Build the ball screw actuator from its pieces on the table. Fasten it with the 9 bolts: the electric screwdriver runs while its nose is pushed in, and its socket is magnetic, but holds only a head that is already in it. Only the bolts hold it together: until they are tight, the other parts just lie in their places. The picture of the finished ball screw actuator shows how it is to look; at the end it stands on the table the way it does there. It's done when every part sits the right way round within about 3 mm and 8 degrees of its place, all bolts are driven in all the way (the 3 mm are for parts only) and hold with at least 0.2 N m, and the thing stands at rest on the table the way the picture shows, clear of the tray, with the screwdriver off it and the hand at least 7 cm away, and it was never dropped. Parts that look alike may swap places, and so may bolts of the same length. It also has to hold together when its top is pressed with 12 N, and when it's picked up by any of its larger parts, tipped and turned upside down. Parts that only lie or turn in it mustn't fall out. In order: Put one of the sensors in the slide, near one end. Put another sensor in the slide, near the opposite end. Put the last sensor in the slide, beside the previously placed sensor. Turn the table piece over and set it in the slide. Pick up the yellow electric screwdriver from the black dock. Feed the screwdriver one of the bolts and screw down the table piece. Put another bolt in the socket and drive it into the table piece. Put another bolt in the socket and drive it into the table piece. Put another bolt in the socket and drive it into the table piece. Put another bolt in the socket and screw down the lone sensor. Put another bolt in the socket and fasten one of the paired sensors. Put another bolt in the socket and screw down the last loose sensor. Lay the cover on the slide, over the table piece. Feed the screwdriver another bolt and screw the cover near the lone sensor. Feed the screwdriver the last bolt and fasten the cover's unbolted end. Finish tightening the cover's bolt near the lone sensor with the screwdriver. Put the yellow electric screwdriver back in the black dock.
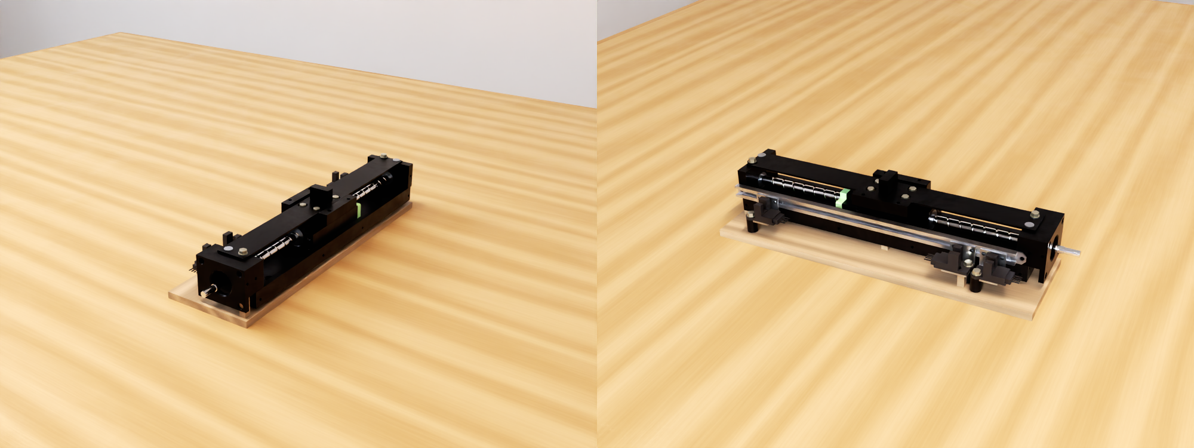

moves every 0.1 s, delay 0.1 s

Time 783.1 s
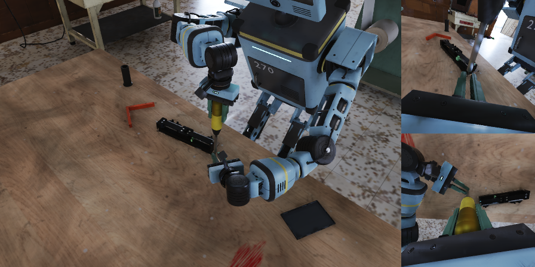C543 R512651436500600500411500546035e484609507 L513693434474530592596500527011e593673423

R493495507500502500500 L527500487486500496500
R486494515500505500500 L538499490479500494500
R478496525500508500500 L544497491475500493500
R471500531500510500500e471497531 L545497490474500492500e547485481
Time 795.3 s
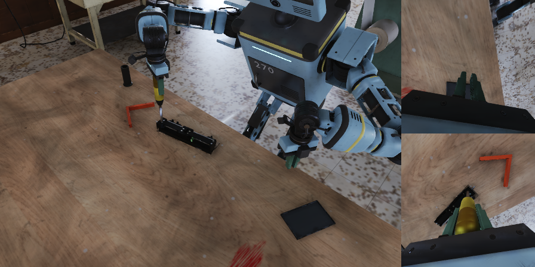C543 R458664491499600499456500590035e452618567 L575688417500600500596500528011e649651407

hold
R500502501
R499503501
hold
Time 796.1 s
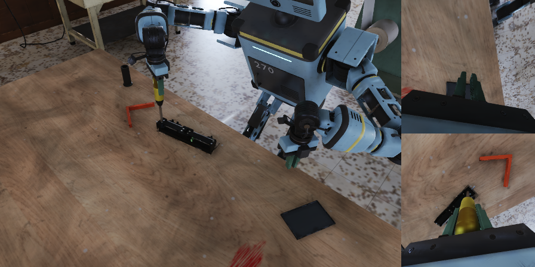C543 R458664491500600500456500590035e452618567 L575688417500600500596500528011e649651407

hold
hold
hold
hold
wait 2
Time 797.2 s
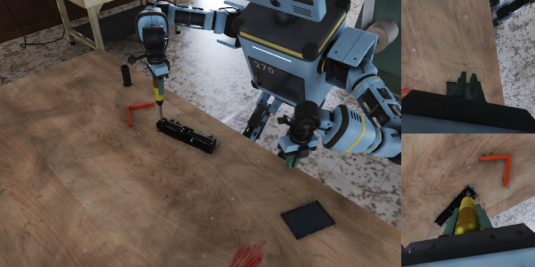C543 R458664491500600500456500590035e452618567 L575688417500600500596500528011e649651407

R501499500
hold
R500499500
hold
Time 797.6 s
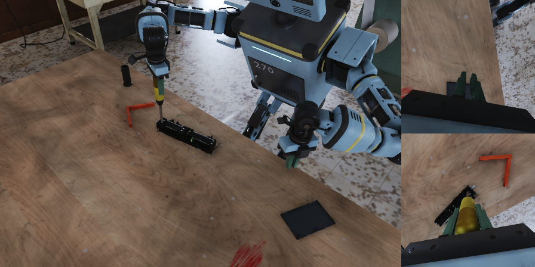C543 R459664491499600500456500590035e452618567 L574688417500600500596500528011e649651407

R500499499
hold
R501499501
hold
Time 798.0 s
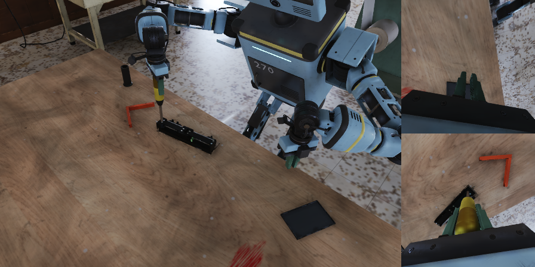C543 R459664490500600500456499590035e452618567 L574688417500600500596500528011e649651407

R499499501
R499500500
R499500498
R500500498
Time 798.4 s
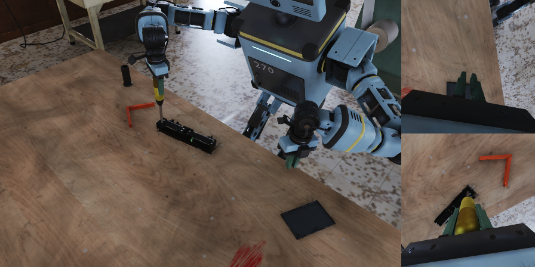C543 R458664491500600500456500590035e452618567 L574688417500600500596500528011e649651407

R501500501
hold
hold
R500501500e500497501
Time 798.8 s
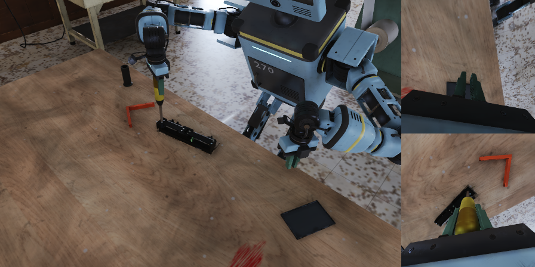C543 R459664491499600500456500590035e452618567 L575688417500600500596500528011e649651407

hold
R499502500
L500501501500500499500
L500499500
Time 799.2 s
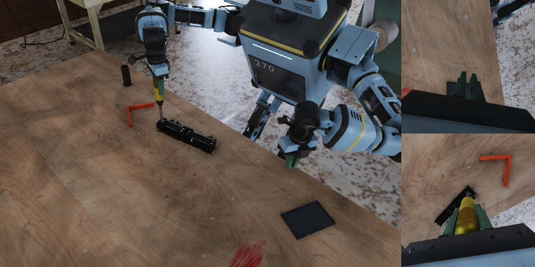C543 R458664491500600500456500590035e452617567 L575688417500600500596500528011e649649408

L500500500
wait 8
R500500500
R500499501
R500499500
hold
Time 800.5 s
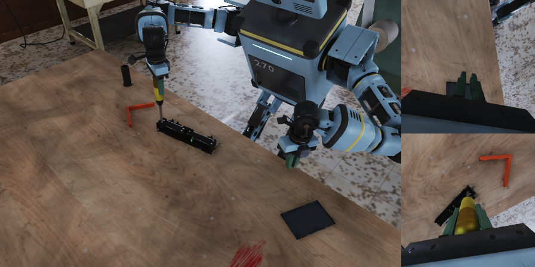C543 R458664491500600500456500590035e452617567 L575688417501600500596499528011e649649408

R501499499
R501499499
hold
R501499500
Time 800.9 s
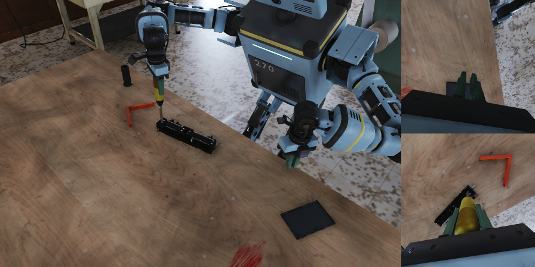C543 R459664490499600500456499590035e452617567 L574688417501600500596499528011e649649408

R500499500
R499500500
hold
R500499499
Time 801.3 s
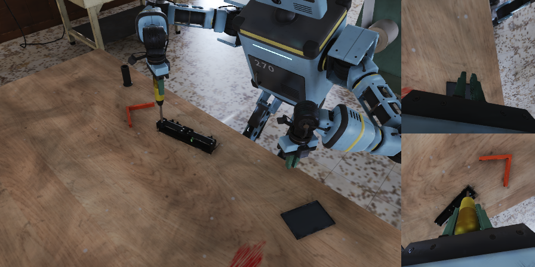C543 R459664490500600500456500590035e452617567 L574688417501600500596499528011e649649408

R501499500
R502499501
R500499501
R499499501
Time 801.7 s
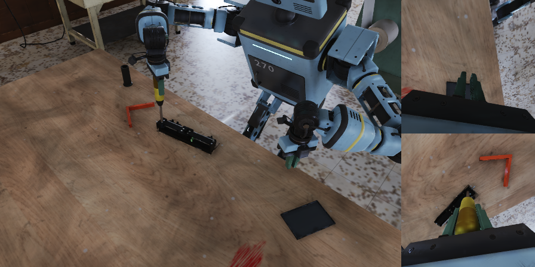C543 R459664490499600500456500590035e452617567 L574688417501600500596499528011e649649408

R500499500
R501499499
R501500499
hold
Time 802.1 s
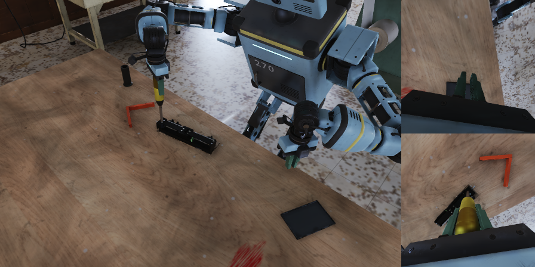C543 R459664490499600500456500590035e452617567 L574688417501600500596499528011e649649408

hold
R500501500
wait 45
R500502500
R500503500
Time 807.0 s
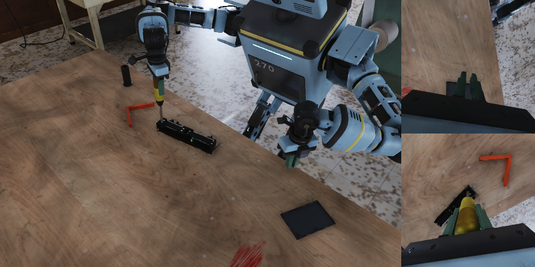C543 R459664490499600500456499590035e452617566 L575688417501600500596499528011e649649408

R500504500
R500505500
hold
hold
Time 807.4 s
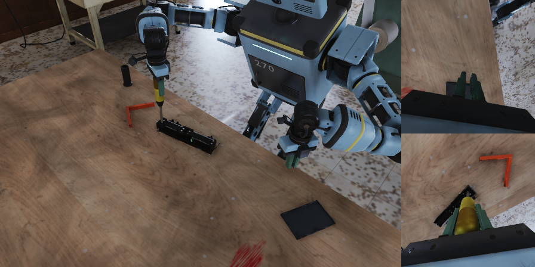C543 R459665490499600500456499590034e452617566 L575688417501600500596499528011e649649408

hold
hold
hold
hold
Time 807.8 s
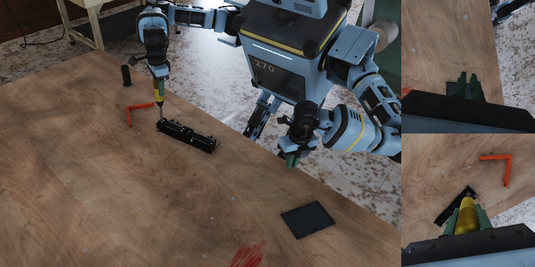C543 R459665490499600500456499590035e452617566 L575688417501600500596499528011e649649408

hold
hold
hold
R500503499
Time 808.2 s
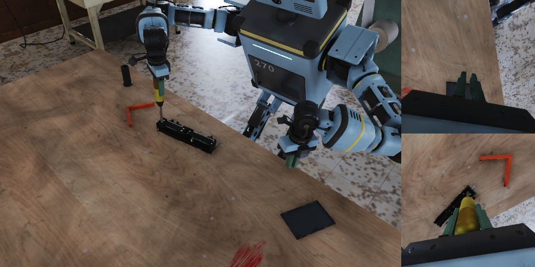C543 R459665490499600500456499590035e452617566 L575688417501600500596499528011e649649408

hold
hold
R500504500
hold
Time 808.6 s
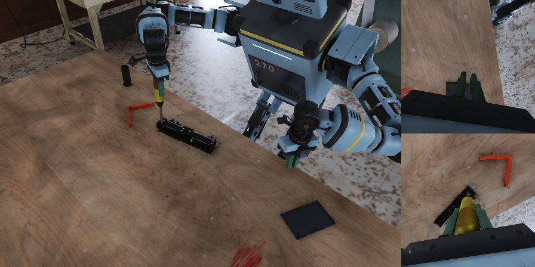C543 R459665490499600501456499590035e452617566 L575688417501600500596499528011e649649408

hold
R500503501
hold
R500504500
